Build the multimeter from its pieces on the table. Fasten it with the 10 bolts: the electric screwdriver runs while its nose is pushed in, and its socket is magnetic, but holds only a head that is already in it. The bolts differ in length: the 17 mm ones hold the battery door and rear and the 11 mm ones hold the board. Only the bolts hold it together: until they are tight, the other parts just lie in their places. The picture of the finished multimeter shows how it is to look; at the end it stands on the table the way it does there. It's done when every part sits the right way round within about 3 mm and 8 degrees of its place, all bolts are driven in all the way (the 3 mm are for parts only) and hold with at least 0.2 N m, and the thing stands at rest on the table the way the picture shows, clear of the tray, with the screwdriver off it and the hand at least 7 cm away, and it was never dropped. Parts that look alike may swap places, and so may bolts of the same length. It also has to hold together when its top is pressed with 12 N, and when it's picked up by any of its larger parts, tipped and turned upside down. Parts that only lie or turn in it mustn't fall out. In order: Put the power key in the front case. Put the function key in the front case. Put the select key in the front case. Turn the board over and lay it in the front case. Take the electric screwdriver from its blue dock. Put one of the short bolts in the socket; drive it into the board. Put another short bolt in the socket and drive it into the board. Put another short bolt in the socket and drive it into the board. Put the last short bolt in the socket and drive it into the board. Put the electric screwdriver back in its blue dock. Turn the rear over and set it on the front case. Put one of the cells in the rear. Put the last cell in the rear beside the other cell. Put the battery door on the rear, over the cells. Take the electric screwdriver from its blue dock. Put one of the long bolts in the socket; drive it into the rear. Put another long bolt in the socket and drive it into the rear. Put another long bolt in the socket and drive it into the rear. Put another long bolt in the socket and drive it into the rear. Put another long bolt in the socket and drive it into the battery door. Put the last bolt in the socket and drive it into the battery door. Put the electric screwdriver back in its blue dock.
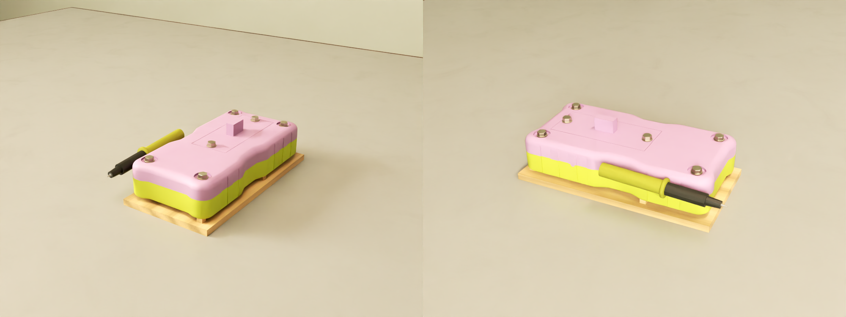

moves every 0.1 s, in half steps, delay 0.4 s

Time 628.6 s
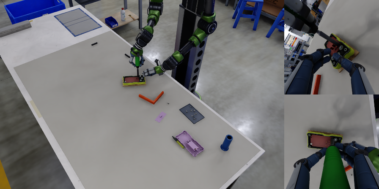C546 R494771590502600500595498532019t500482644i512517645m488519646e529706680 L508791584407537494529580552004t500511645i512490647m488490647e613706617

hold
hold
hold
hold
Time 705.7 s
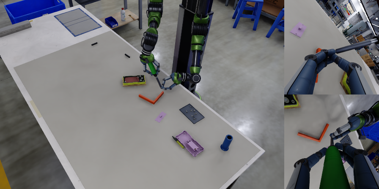C546 R522752546541590483591460505019t500482645i512516646m488520646e526691642 L538781541417530452446433551000t500502643i512501644m488500644e600707610

L502500501t500496498i500502499m500504498
L502502501t500497499i500501500m500504499
L503504500t500498500m500503499
L503506500i500500499
L504508501t500499500i500499500m500502499
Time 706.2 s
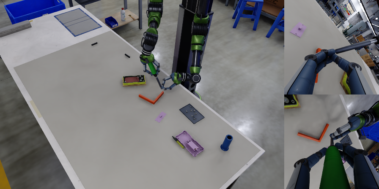C546 R522752546541590483591460505019t500482645i512516646m488519646e526691642 L538781541417530452446433551000t500503643i512501645m488498646e600707610

L504510501m500501500
L506510499m500501499
L504508501i500499501
hold
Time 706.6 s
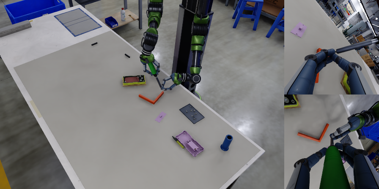C546 R522752546541590483591460505019t500482645i512516646m488519646e526691642 L539782541418530452446433551000t500503644i512501644m488498646e599707609

hold
hold
hold
hold
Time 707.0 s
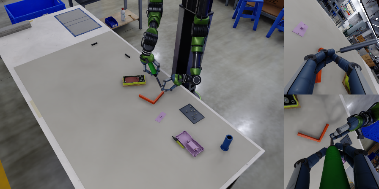C546 R522752546541590483591459505019t500482645i512516646m488520646e526691642 L539784541417530452446433551000t500503644i512499645m488497646e599707606

hold
hold
hold
hold
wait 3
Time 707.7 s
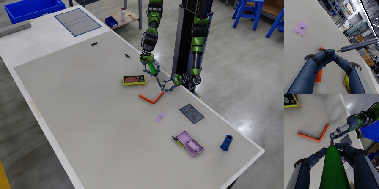C546 R522752546541590483591459505019t500482645i512516646m488520646e526691642 L540784541417530452446433551000t500503644i512499645m488497646e599707606

hold
hold
hold
hold
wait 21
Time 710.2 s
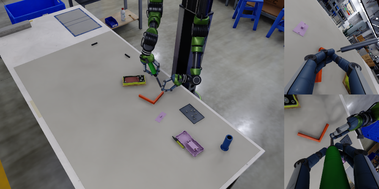C546 R522752546541590483591459505019t500482645i512516646m488520646e526691642 L540784541417530452446433551000t500503644i512499645m488497646e599707606

hold
hold
hold
hold
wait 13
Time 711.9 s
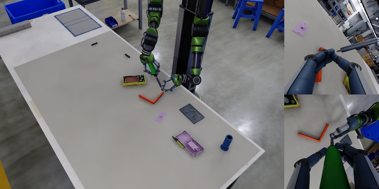C546 R522752546541590483591459505019t500482645i512516646m488520646e526691642 L540784541417530452446433551000t500503644i512499645m488497646e599707606

hold
hold
hold
hold
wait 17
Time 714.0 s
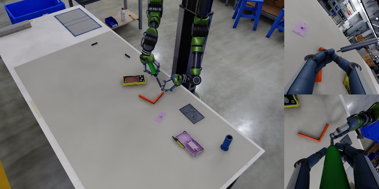C546 R522752546541590483591459505019t500482645i512516646m488520646e526691642 L540784541417530452446433551000t500503644i512499645m488497646e599707606

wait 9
R499496504
R499492504
R495488506
R487484510500500503500 L500500503500502500500
R472486519502502504500 L494500508497504498500t500500499i500499500
R453492534505502509500 L478500518492510494500t500502501i500497501m500499500
R433500549507504513500 L458502534486518489500t500506501i500493501m500495500
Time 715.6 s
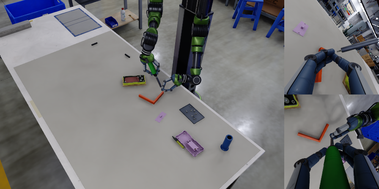C546 R522751546541590483591459505019t500482645i512516646m488520646e526691642 L540784541417530452446433551000t500503644i512499645m488497646e599707606

R418504565511504519500 L436506552480526484500t500507501i500492501m500493500
R410510577511506521500 L421508565475532480500t500506501
R407514577511504521500 L415510573472536478500
R407520577511506521500 L411510575472538478500i500498500
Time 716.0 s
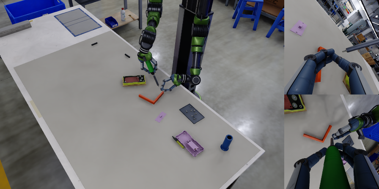C546 R515750551537592485593464503019t500482645i512516646m488520646e524693645 L536785543416531455447437556000t500505645i512497646m488496646e599707606

R408522575511506521500 L406510574472538478500
R408520575513506523500 L402510576472538478500
R410518577513504523500m500472487 L403508579470538477500
R411514575511504521500 L406506578471538475500
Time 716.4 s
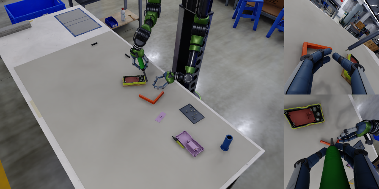C546 R498753564525596490597475498019t500482645i512516646m488520646e522697653 L522787555413536467453454575004t500511645i512491646m488490646e600707609

R414514570511504521500 L405508576471538475500
R421520562510504520500 L406510571472538478500
R439532549508504516500 L406510568473538479500
R458542534507502511500 L415508563475534480500
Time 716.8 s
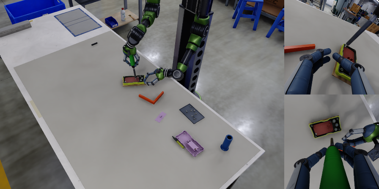C546 R482756577512599497599488494019t500482645i512516646m488520646e520699659 L505789568412544480466474591004t500511645i512490646m488490646e600707608

R478540518503502505500 L433504549481526482500
R491530508 L457504535486518489500
L479502517
hold
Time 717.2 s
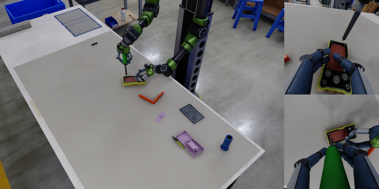C546 R470762586502600502600498491019t500482645i512516646m488520646e519701663 L489791580415552490485494599004t500511645i512490646m488490646e594707604

L500498503501502498500
hold
hold
hold
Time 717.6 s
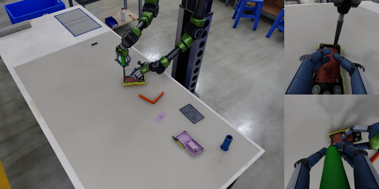C546 R469766587501600502600499490019t500482645i512516646m488520646e519701663 L483792584417556493492500600004t500511645i512490646m488490646e590707603

hold
hold
hold
hold
R502498501
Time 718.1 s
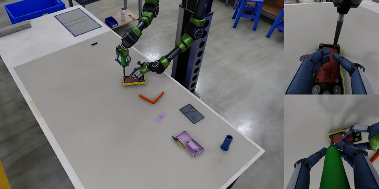C546 R469766587501600502600499491019t500482645i512516646m488520646e519701663 L483792584418557494493500600004t500511645i512490646m488490646e590707602

hold
hold
hold
hold
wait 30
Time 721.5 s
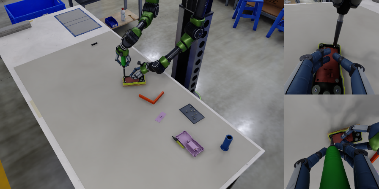C546 R469766587501600502600499491019t500482645i512516646m488520646e519701663 L484792584418557494493500600004t500511645i512490646m488490646e590707602

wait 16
R504500501
R507504501
R507506501
R506508499
hold
R502502501
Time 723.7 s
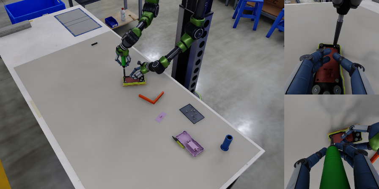C546 R469767587501600502600499490019t500482645i512516646m488520646e519701663 L484792584418557494493500600004t500511645i512490646m488490646e590707602

hold
hold
hold
hold
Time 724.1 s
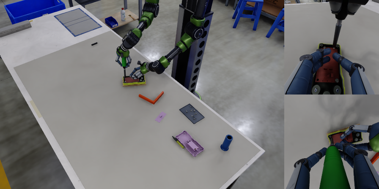C546 R470768586501600503600499491019t500482645i512516646m488520646e519701662 L484792584418557494493500600004t500511645i512490646m488490646e590707602

hold
R502498501
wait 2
R502498504
R502500504
R500500503
R500500500
hold
R501500498
R503500500
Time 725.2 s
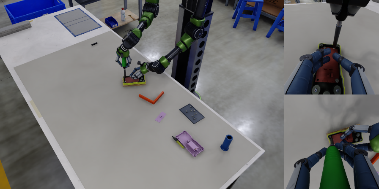C546 R470769587501600502600499491019t500482645i512516646m488520646e519701663 L484792584418557494493500600004t500511645i512490646m488490646e590707602

hold
R503500502
hold
R503500502
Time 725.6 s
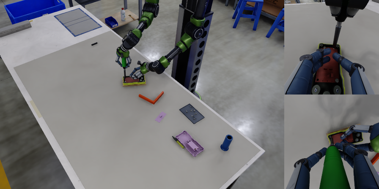C546 R470769586501600503600499490019t500482645i512516646m488520646e519700662 L484792585418557494493500600004t500511645i512490646m488490646e590707602

R502500504
hold
hold
R500498503
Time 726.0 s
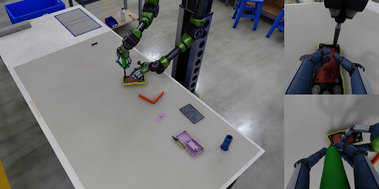C546 R470770586501600503600499490019t500482645i512516646m488519646e519700662 L484792585418557494493500600004t500511645i512490646m488490646e590707602

R500500503
R499500502
R499500502
R499500502
hold
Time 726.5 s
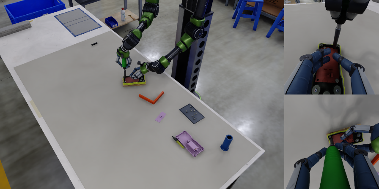C546 R470770587501600502600499491019t500482645i512516646m488520646e519701663 L484792584418557494493500600004t500511645i512490646m488490646e590707602

R502498501
hold
hold
hold
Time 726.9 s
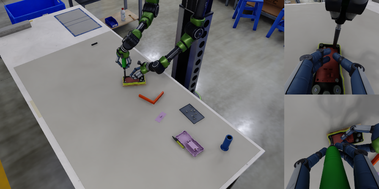C546 R470770586501600502600499491019t500482645i512516646m488520646e519700662 L484792584418557494493500600004t500511645i512490646m488490646e590707602

hold
hold
R502498501
hold
R502500501
R502506501
R502512501
R502514501
R502512501
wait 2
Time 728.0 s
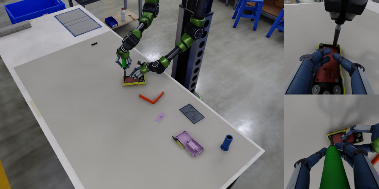C546 R470771586501600503600499491019t500482645i512516646m488520646e519700662 L484792585418557494493500600004t500511645i512490646m488490646e590707602

hold
R500510503
hold
hold
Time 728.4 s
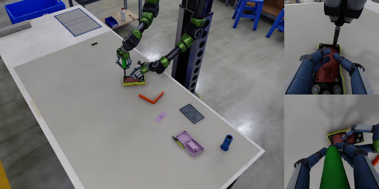C546 R470771586501600503600499491019t500482645i512516646m488519646e519700662 L484792585418557494493500600004t500511645i512490646m488490646e590707602

R503510502
hold
hold
hold
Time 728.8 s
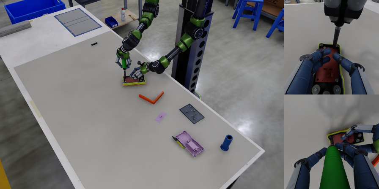C546 R470772586501600503600499491019t500482645i512516646m488520646e519700661 L484792585418557494493500600004t500511645i512490646m488490646e590707602

hold
hold
R500510503
hold
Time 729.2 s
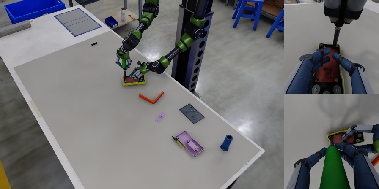C546 R470772586501600503600499491019t500482645i512516646m488519646e519700661 L484792585418557494493500600004t500511645i512490646m488490646e590707602

hold
R503510502
hold
hold
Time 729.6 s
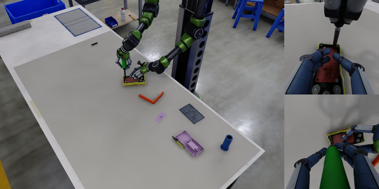C546 R470772586501600503600499491019t500482645i512516646m488520646e519700661 L484792585418557494493500600004t500511645i512490646m488490646e590707602

hold
R500510503
hold
hold
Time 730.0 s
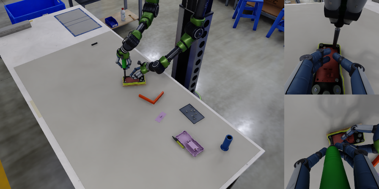C546 R470772586501600503600499491019t500482645i512516646m488519646e519700661 L484792585418557494493500600004t500511645i512490646m488490646e590707602

R503510502
hold
R503510502
hold
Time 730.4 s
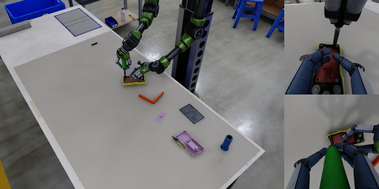C546 R470772586501600503600499491019t500482645i512516646m488520646e518700661 L484792585418557494493500600004t500511645i512490646m488490646e590707602

hold
hold
R500510503
hold
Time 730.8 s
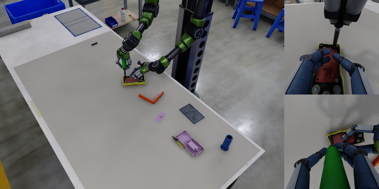C546 R470772586501600503600499491019t500482645i512516646m488519646e519700661 L484792585418557494493500600004t500511645i512490646m488490646e590707602

hold
R503510502
hold
hold
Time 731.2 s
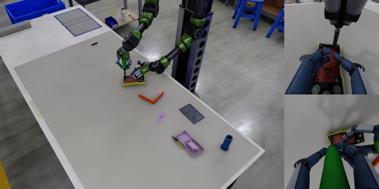C546 R470772586501600503600499491019t500482645i512516645m488520646e519700661 L484792585418557494493500600004t500511645i512490646m488490646e590707602

hold
hold
hold
hold
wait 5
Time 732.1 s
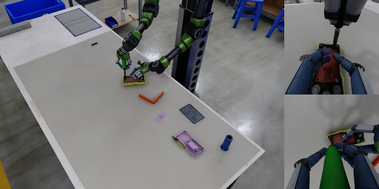C546 R470772586501600503600499491020t500482645i512517646m488520646e519700661 L484792585418557494493500600004t500511645i512490646m488490646e590707602

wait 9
Rt500527487i500483493m500474488
Rt500522491i500487495m500478491
R502506504t500518493i500490497m500481493
Rt500515495i500492498m500483494
Rt500513495i500493498m500484494
Rt500512496i500494498m500485495
Ri500495498m500486495
Rt500511496
Rt500510497i500496499m500487496
hold
L500502500499500502500
L500506500
L498510499
Rt500509497i500496499 L498510499499498502500
L498510499
L500510500
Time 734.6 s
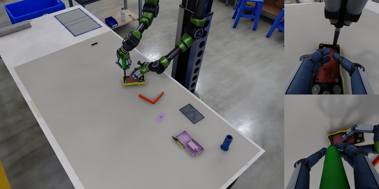C546 R470772586501600502600499491021t500481645i512517646m488520647e519700662 L484792585418556494493500600004t500511645i512490646m488490646e590707602

L500508500
L503506500
L503504500
L502504501
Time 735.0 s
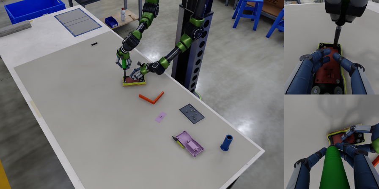C546 R470772586501600502600499491021t500481645i512517646m488520647e519700662 L483794584417556493492500600004t500511645i512490646m488490646e588706601

L500504500
L499504502
L500504500
L502506501
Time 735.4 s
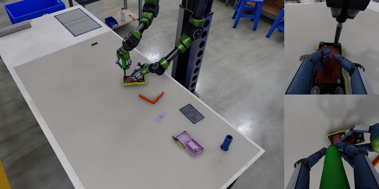C546 R470772586501600502600499491021t500481645i512517646m488520647e519700662 L484795584417556493492501600004t500511645i512490646m488490646e587706601

L502506501
L500506503
L500508503m500500501
R500498500 L502498501
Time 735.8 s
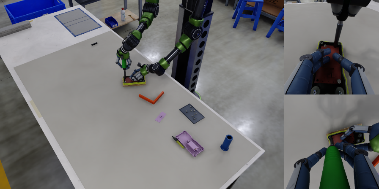C546 R470772586501600502600499491021t500481645i512517646m488520647e519700662 L483796584417556493492501600004t500511645i512490646m488490646e586706600

L502498501
hold
R500502503t500510497
L500500503m500499501
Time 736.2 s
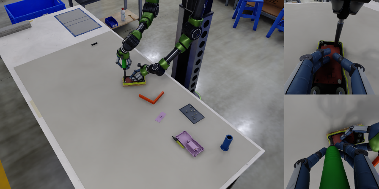C546 R470772586501600502600499491021t500481645i512517646m488520647e519700662 L483797584417555493492501600004t500511645i512490646m488491646e586706600

hold
hold
hold
R502500501 L500502503m500499500
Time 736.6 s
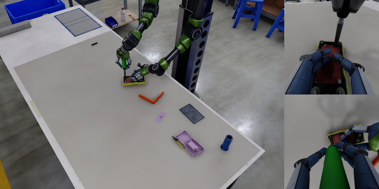C546 R470772586501600503600499491021t500481645i512517646m488520647e519700662 L483796584417556493492501600004t500511645i512490646m488491646e586706600

R502496501 L500506503
R502492501
R499488502
R500482500m500488496 L502504504
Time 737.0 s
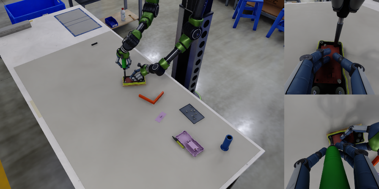C546 R470772586501600502600499491021t500481645i512517646m488520647e519700662 L483796584417556493492501600004t500511645i512490646m488490647e586706600

R500476500
R502476501
R502478501 L502502504m500498501
R503472500 L503498502m500498502
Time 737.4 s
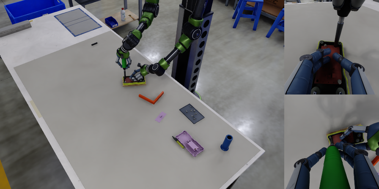C546 R470770586501600502600499491021t500481645i512518646m488520647e519700662 L483797584417555493492501600004t500511645i512490646m488491646e586706600

R502464501 L502490501
R502464501 L502480501
R500470503 L501472498
L503476500m500501499
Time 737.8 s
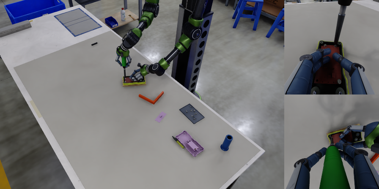C546 R470766586501600502600499491021t500481645i512518646m488520647e519701662 L483797584417555493492501600004t500511645i512490646m488490646e586706600

R502490504
hold
hold
L499498502
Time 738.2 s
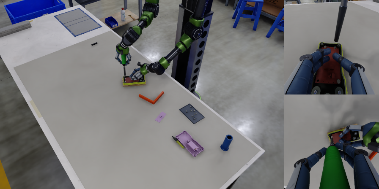C546 R470762586501600502600499490021t500481645i512518646m488520647e519701663 L483793584417556493492501600005t500511645i512490646m488489648e589707602

hold
hold
hold
hold
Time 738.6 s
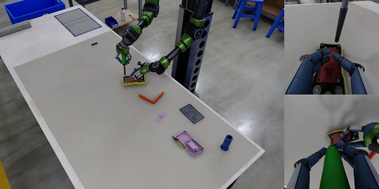C546 R470761586501600502600499491021t500481645i512518646m488520647e519701663 L484793584417556493492501600004t500511645i512490646m488490647e590707602

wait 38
L502498501
L504492498
L509486495498502499500t500503500i500497500m500498500
L527480485495508493500t500506500i500494500m500494500
L548480474490512490500m500495500
L572488457487518485500
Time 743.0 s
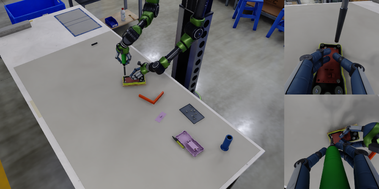C546 R470761586501600502600499491021t500481645i512518646m488520647e519701663 L483793584417556493492501600004t500511645i512490646m488490647e590707602

L587496444485522480500
L598502437482526478500
Rt500511496 L599504435481528475500
L601506437481528475500
